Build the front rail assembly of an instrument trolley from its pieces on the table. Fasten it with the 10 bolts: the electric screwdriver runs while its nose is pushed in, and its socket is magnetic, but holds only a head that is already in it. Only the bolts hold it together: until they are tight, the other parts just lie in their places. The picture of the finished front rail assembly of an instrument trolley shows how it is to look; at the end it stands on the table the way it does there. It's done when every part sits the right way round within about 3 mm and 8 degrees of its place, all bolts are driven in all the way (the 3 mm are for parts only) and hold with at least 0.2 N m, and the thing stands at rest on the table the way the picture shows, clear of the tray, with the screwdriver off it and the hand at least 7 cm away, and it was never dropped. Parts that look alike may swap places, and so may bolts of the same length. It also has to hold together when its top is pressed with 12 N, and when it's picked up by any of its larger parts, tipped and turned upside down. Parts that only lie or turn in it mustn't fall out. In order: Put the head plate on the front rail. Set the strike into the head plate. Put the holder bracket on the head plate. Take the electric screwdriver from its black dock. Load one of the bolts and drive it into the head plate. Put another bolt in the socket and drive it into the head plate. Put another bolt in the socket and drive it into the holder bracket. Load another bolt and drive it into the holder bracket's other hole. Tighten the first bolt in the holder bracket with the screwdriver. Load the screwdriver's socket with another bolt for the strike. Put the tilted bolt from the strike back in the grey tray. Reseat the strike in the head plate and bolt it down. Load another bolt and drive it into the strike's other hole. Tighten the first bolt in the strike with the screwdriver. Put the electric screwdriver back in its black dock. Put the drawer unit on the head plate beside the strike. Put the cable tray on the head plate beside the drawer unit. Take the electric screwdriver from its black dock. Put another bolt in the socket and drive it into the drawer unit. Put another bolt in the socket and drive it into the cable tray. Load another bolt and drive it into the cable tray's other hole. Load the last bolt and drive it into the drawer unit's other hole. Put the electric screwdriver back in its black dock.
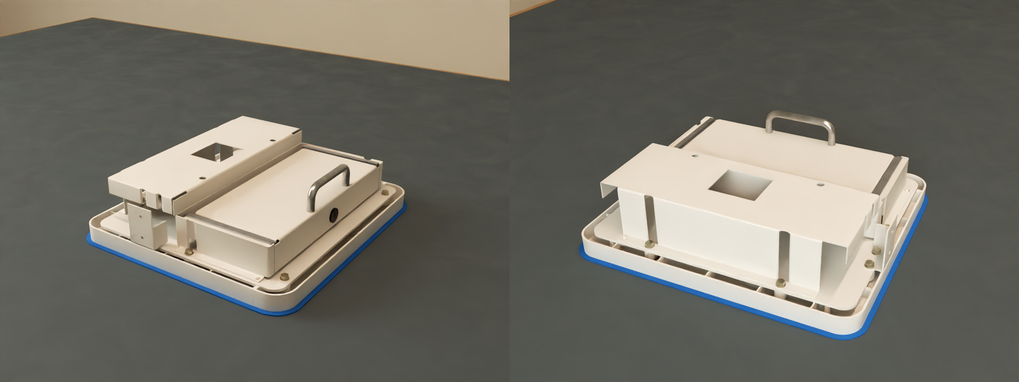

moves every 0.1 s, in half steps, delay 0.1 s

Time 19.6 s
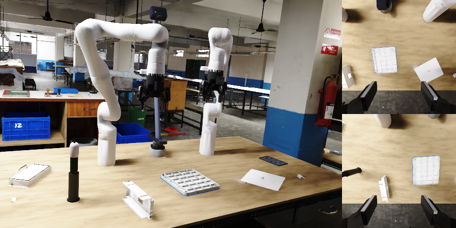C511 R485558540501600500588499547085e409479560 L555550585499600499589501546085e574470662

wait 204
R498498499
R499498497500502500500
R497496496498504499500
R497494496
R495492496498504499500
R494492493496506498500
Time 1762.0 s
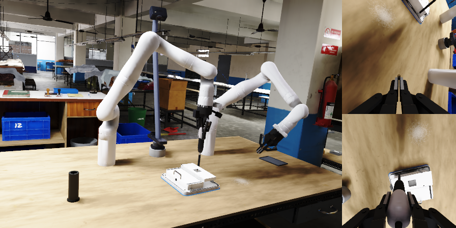C511 R546593584499600498532499405034e474483582 L634620625436577503434444550002e650505672

L418500459471528533500
L416502462469526532500
L418500463469524532500
L418498463467522533500
L415498464467520533500
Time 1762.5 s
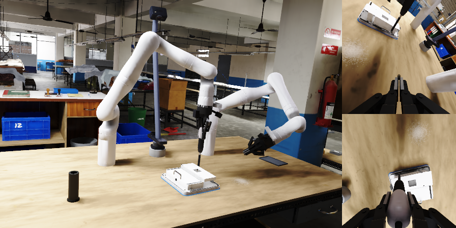C511 R546593584499600498532499405034e474483582 L612620615417556503467447578002e662522669

L414500468465518532500
L415500469463516531500
L416500471462512533500
L415500473462512533500
L415502473463508531500
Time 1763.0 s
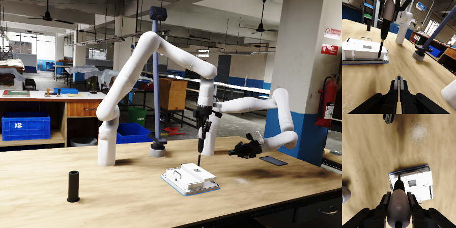C511 R546593584499600498532499405034e474483582 L588619606405529503494471595002e671545665

L415500475463506531500
L425500480465504528500
L441500485472502522500
L467498491485500513500
L488500497
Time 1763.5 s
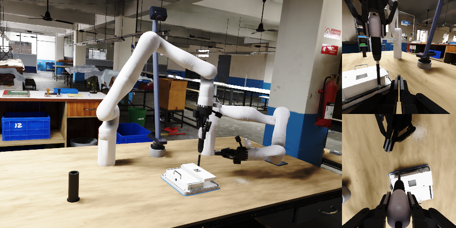C511 R546593584499600498532499405034e474483582 L569619601400506503503500600002e674572660

hold
hold
hold
hold
hold
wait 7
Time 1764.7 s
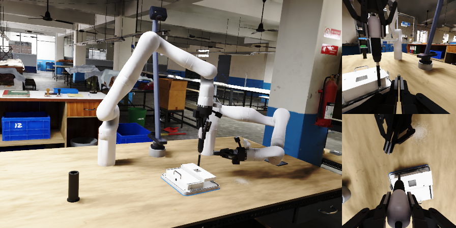C511 R546593584499600498532499405034e474483582 L568619600400505503503501600002e674575660

hold
hold
hold
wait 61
R500494500
R500478500
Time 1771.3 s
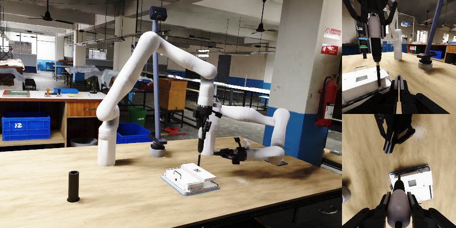C511 R546593584499600498532499405034e474483582 L568619600400505503503501600002e674575660

R500458500
R500434500
R501420503
R515410511
R528414525
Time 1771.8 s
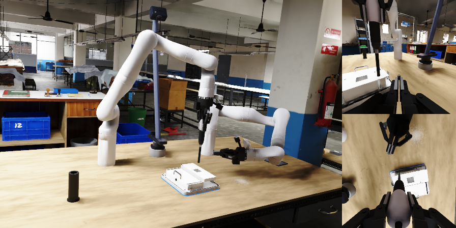C511 R546582584499600498532499405034e470481584 L568619600400505503503501600002e674575660

R550438544500500500500
R566462558501500498500
R572478563
R566484558501500498500
R544504539
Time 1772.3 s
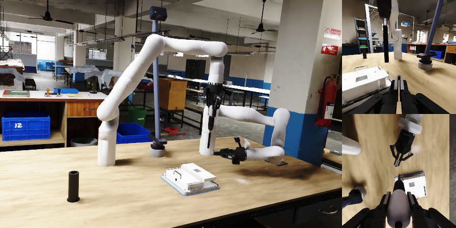C511 R559565595500600499531499405034e481487589 L568619600400505503503501600002e674575660

R520520518
R507516503
R502504501
hold
R500498500
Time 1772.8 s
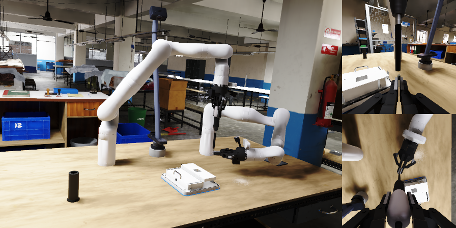C511 R566567601500600499531499405034e487490591 L568619600400505503503501600002e674575660

Le500508504
hold
hold
hold
hold
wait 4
